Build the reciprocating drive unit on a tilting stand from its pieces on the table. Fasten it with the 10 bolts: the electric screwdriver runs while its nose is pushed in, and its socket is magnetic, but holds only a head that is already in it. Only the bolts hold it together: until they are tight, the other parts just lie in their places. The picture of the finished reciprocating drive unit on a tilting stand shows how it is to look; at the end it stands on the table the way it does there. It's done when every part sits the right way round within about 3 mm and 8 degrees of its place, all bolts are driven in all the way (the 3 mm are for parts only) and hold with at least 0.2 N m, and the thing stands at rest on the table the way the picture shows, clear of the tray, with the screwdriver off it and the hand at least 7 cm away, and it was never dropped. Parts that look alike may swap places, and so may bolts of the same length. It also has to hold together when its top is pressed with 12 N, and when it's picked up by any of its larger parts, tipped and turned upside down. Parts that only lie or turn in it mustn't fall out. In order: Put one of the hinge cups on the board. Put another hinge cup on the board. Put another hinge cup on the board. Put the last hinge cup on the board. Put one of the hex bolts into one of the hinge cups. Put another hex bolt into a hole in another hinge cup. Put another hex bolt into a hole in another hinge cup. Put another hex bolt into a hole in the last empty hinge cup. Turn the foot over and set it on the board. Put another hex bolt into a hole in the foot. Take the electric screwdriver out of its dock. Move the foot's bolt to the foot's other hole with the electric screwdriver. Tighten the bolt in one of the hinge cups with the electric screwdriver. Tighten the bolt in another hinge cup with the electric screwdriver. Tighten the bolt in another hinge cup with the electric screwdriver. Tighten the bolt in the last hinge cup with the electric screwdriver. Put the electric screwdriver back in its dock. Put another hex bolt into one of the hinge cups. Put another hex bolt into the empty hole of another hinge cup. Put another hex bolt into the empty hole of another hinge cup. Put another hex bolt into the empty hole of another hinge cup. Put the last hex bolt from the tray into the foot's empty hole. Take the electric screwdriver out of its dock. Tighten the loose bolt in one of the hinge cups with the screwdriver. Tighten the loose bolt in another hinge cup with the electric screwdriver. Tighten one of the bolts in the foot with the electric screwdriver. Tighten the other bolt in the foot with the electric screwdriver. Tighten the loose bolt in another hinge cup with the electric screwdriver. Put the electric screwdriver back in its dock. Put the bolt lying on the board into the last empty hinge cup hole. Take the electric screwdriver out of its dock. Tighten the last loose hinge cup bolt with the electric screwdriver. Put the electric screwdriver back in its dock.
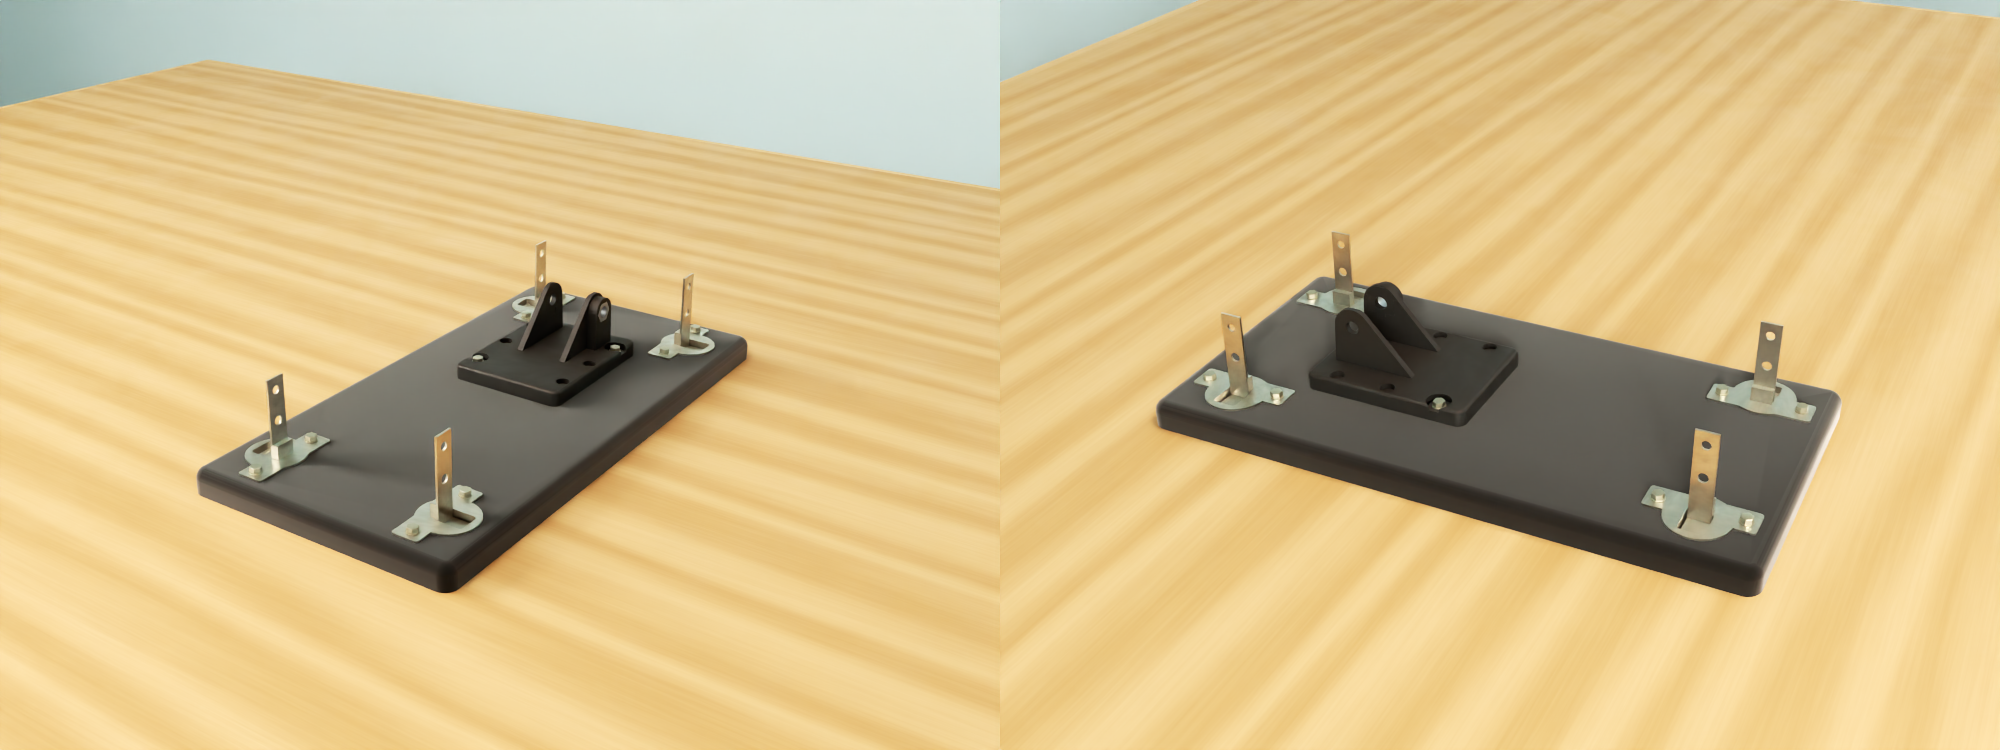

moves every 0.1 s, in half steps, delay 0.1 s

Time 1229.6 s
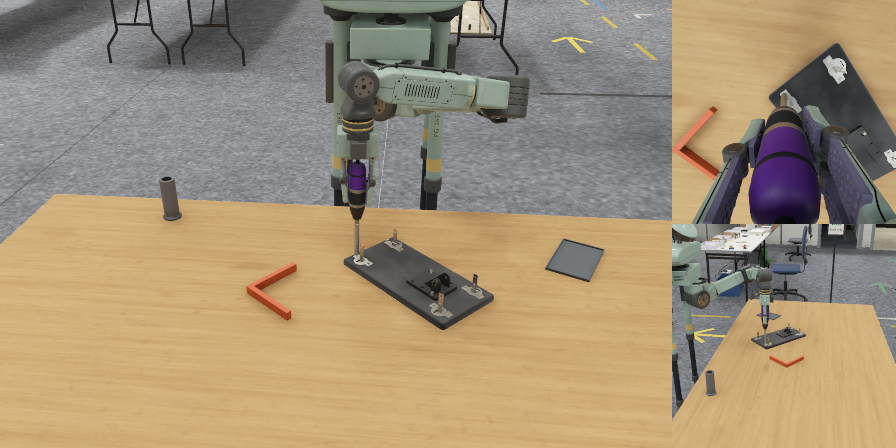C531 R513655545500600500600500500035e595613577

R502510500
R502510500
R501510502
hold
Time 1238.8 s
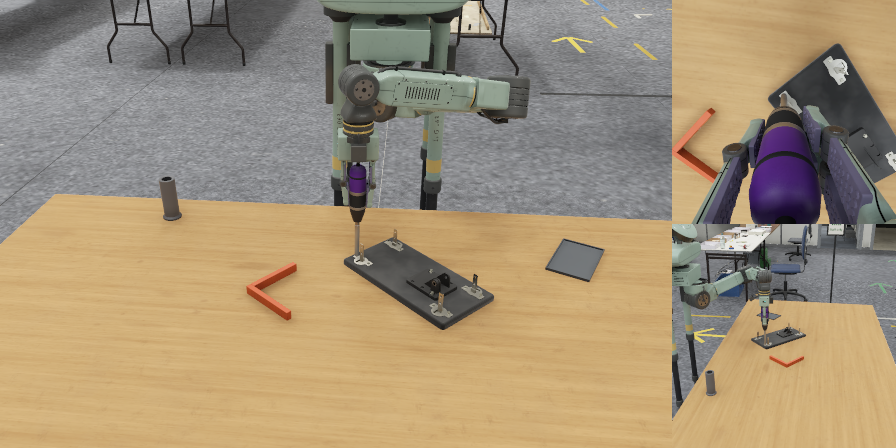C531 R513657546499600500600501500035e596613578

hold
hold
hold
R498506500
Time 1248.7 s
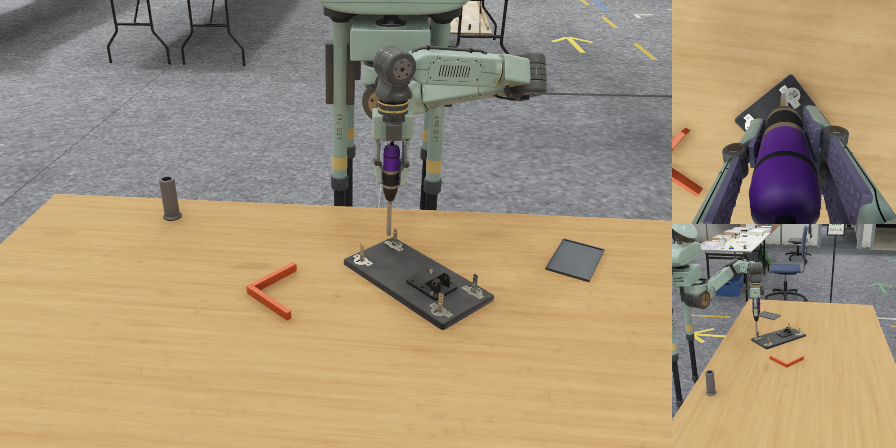C531 R532651559500600500600500500035e611608599

hold
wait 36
R501502504
R500508508
R500510510
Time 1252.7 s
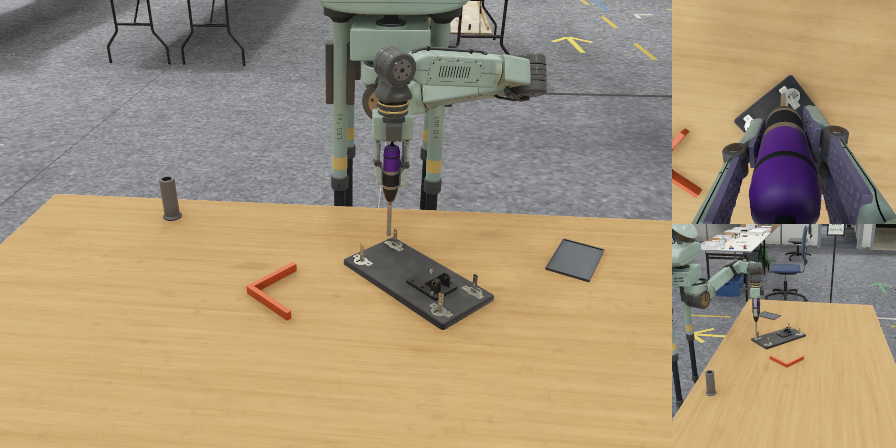C531 R532652560500600500600500500035e611608599

R500510508
R501510506
R499508504
hold
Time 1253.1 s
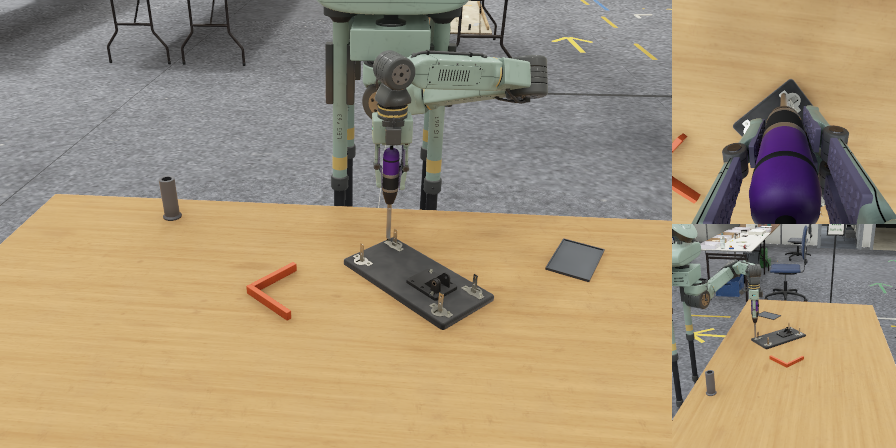C531 R532654561500600500600500500035e612609600

R500500500
hold
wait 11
R500496498
R500498498
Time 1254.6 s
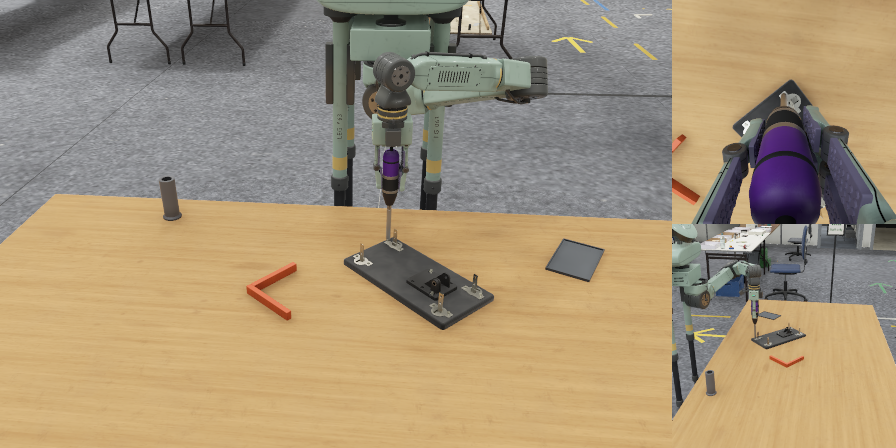C531 R532655561500600500600500500035e612609599

R500500498
R500502500
R500504500
R500506502
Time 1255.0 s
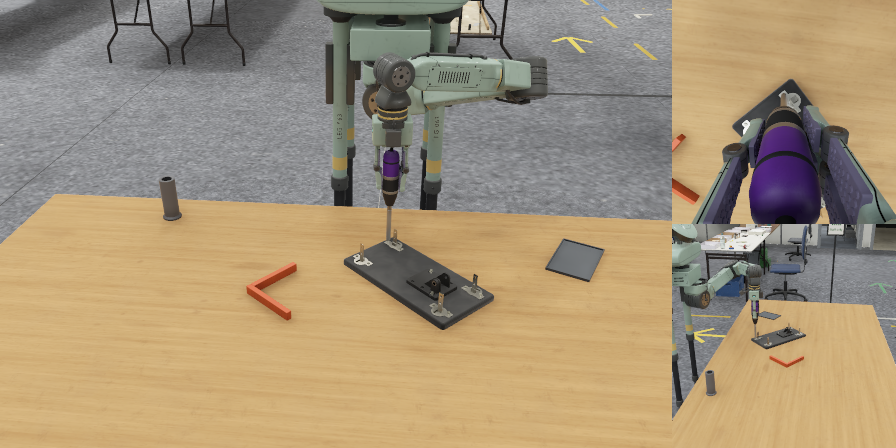C531 R532655561500600500600500500035e612610599

R500510502
R500510500
R500510500
R500508500
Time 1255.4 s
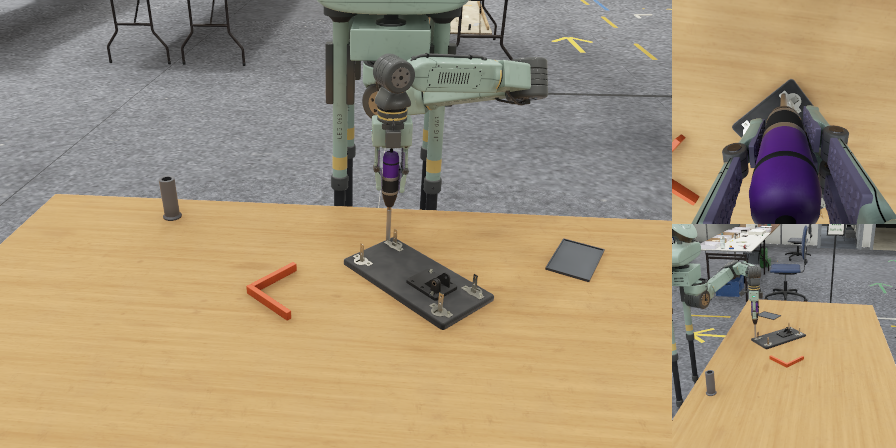C531 R532656561500600500600500500035e612610599

hold
hold
hold
hold
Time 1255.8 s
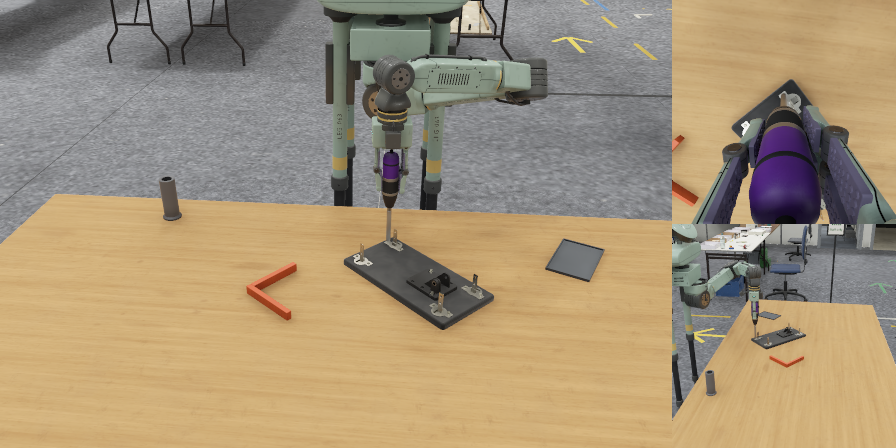C531 R532656561500600500600500500035e612610599

hold
R500504500
R500500500
R500498500
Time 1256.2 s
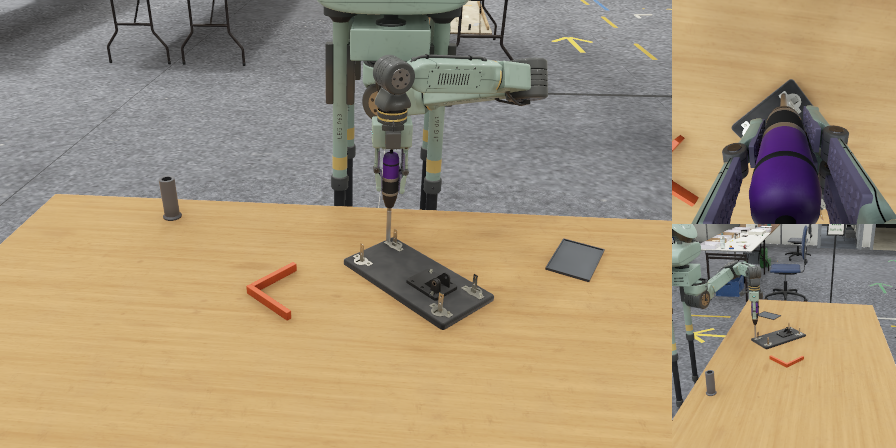C531 R532656561500600500600500500035e612610599

R500498500
hold
hold
hold
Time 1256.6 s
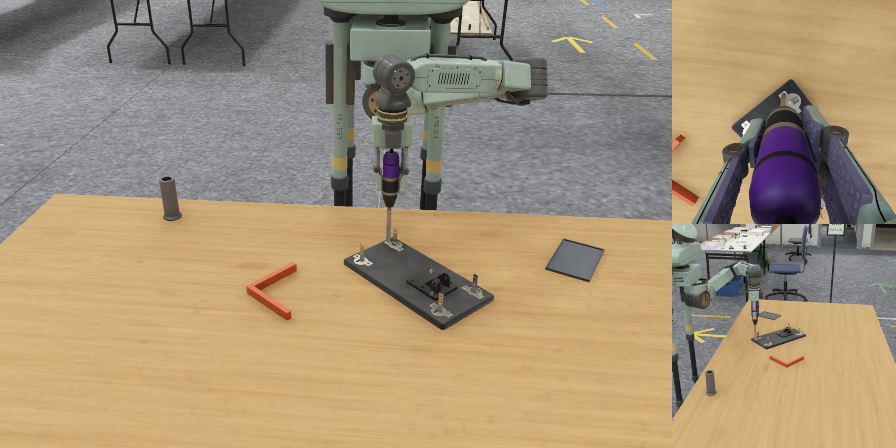C531 R532656561500600500600500500035e612610599

hold
hold
hold
hold
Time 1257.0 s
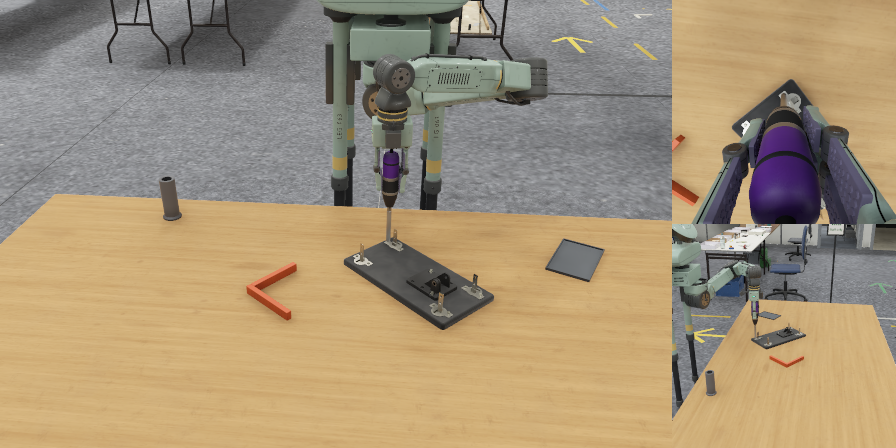C531 R532656561500600500600500500035e612610599

hold
hold
hold
hold
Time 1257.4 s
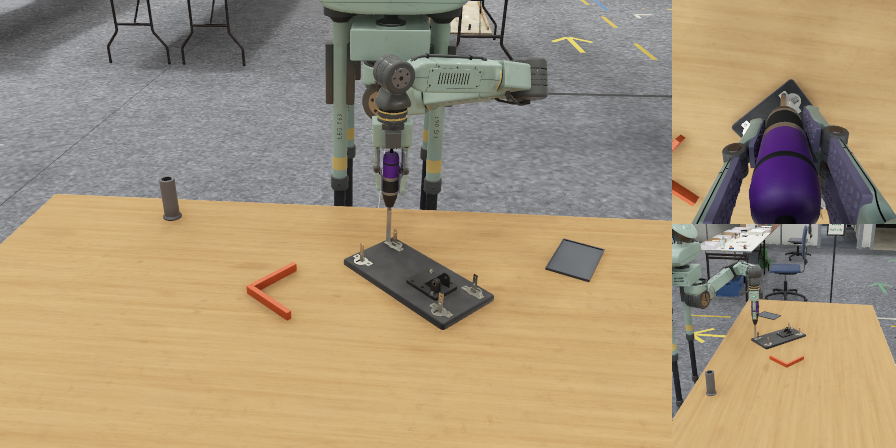C531 R532656561500600500600500500035e612610599

hold
R500504502
R501506502
R501508502
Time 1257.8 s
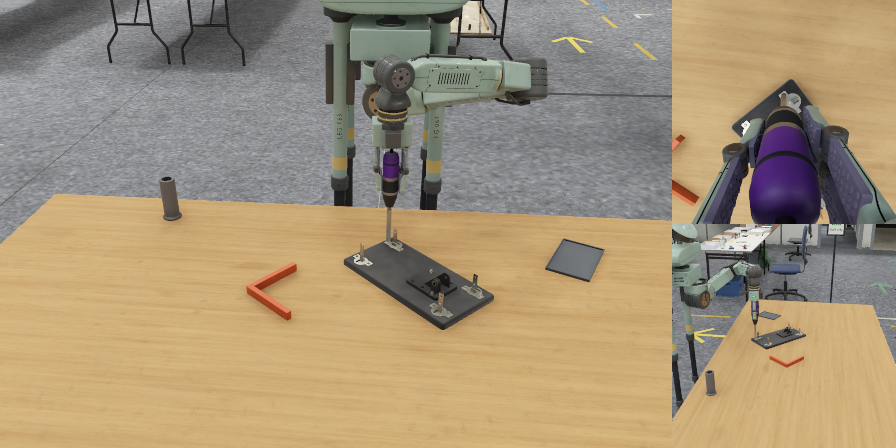C531 R532656561500600500600500500035e612610599

R500508500
R500510500
Re498496500
R500508502
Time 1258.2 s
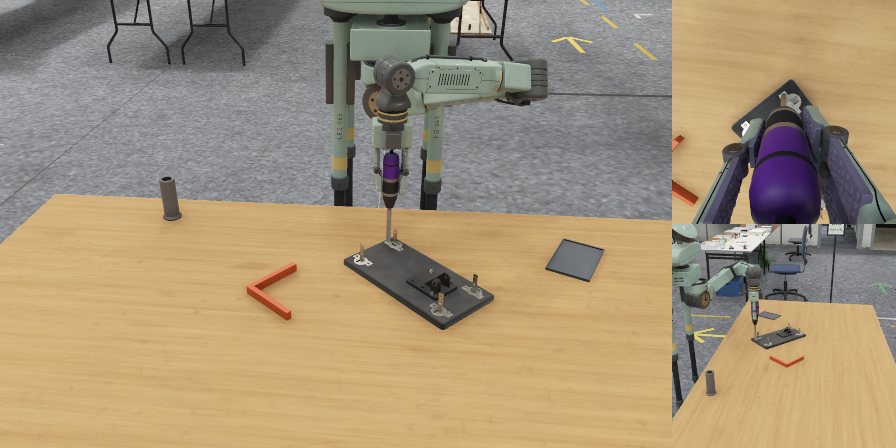C531 R532657561500600500600500500035e612610599

hold
hold
hold
hold
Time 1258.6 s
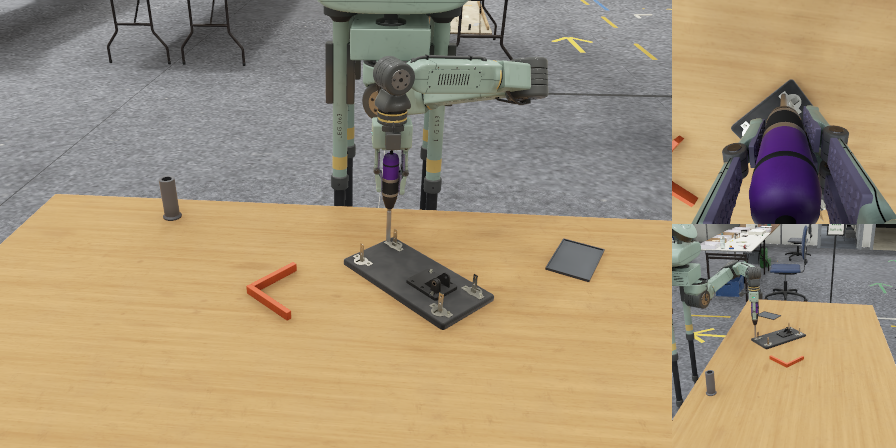C531 R532657561500600500600500500035e612610600

hold
hold
hold
hold
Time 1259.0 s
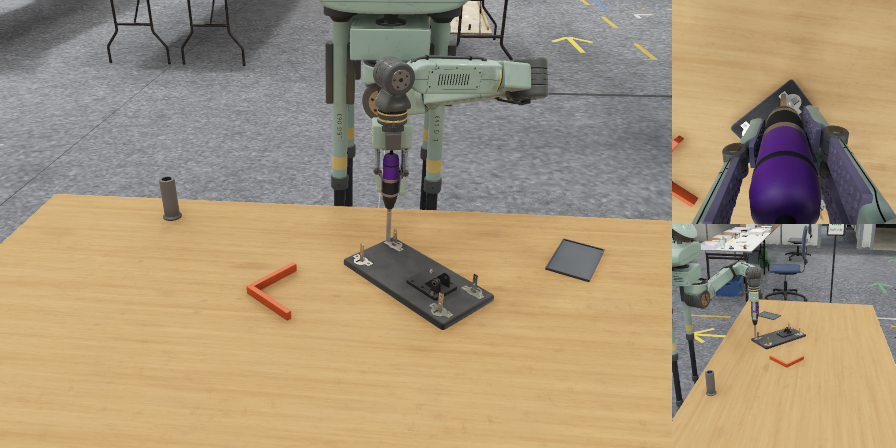C531 R532657561500600500600500500035e612610600

hold
R500506502
hold
R500508500
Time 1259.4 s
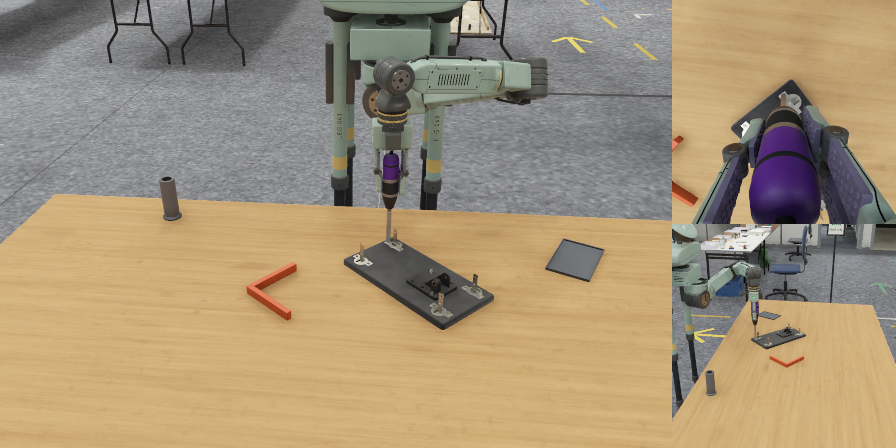C531 R532657561500600500600500500035e612610600

hold
hold
hold
hold
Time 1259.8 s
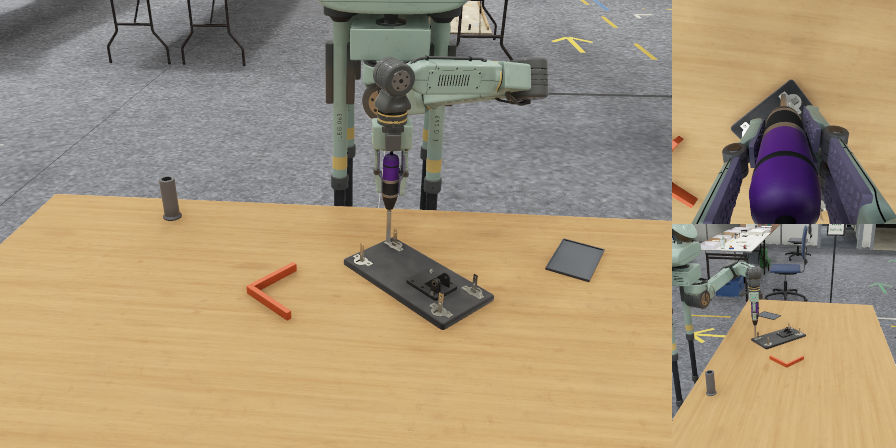C531 R532657561500600500600500500035e612610599

hold
R500506502
hold
hold
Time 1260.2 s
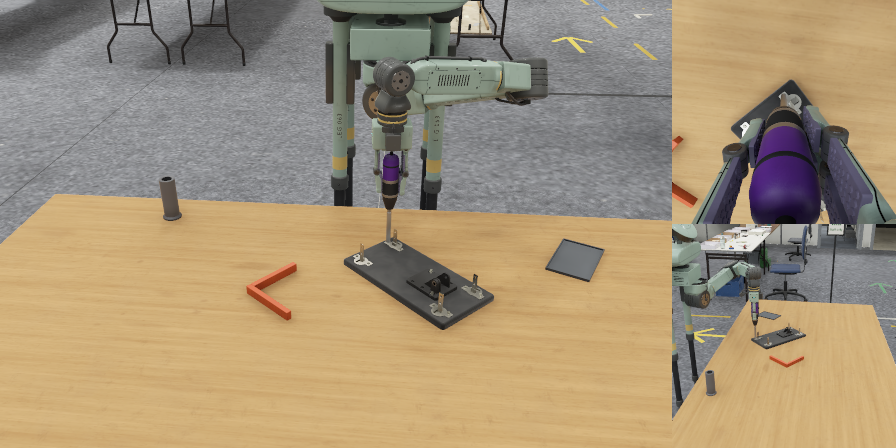C531 R532657561500600500600500500035e612610600

R500506502
hold
R500508502
hold
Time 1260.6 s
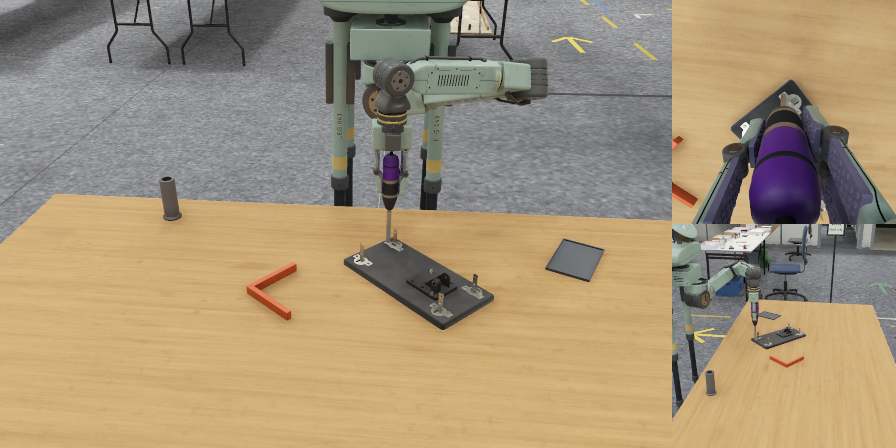C531 R532657561500600500600500500035e612610600

hold
hold
hold
R500506500
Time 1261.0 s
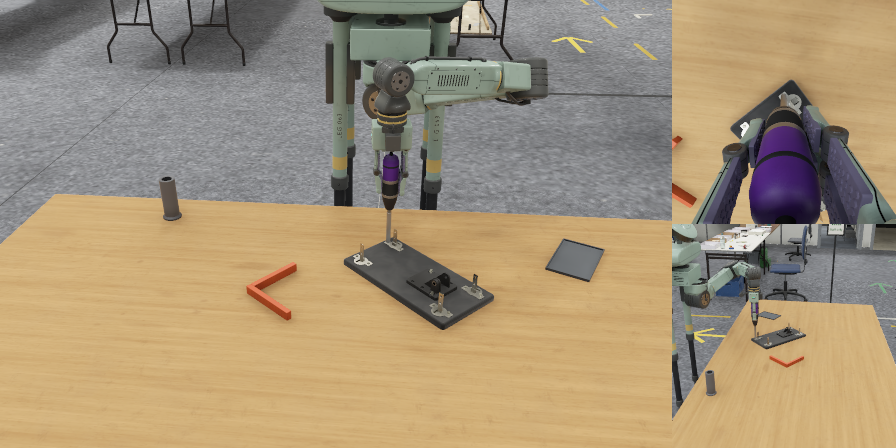C531 R532658561500600500600500500035e612610600

hold
hold
hold
hold
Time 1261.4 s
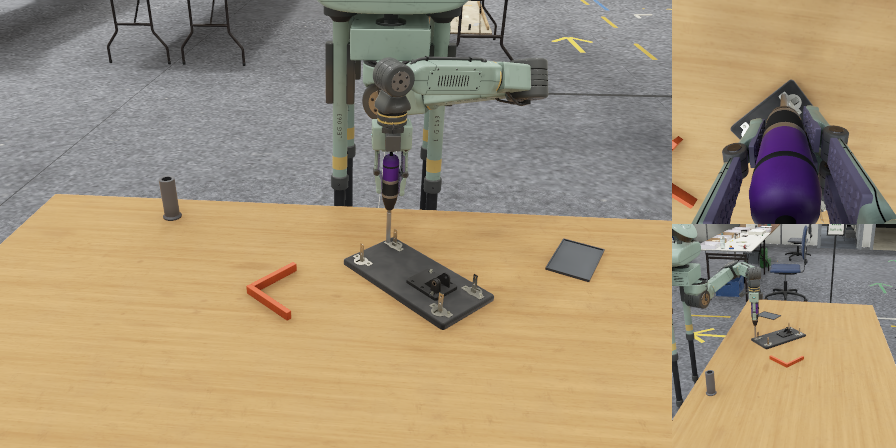C531 R532658561500600500600500500035e612610599

hold
hold
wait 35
R500504500
R500500502
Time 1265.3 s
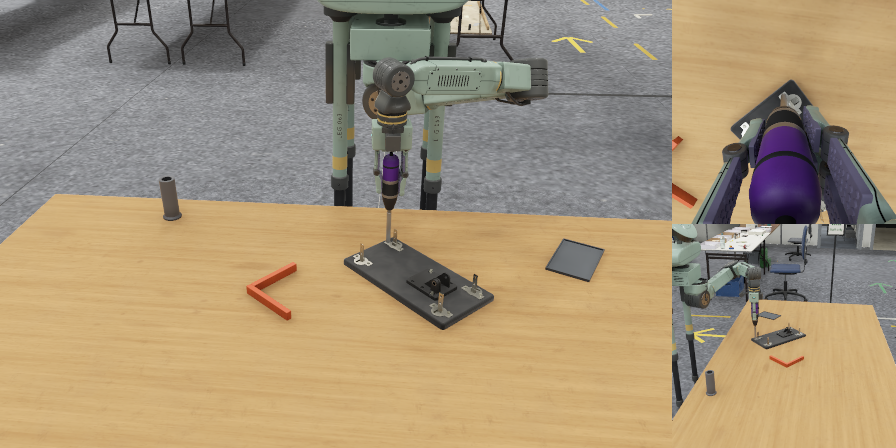C531 R532657561500600500600500500035e612610599

R500496502
R500494502
hold
hold
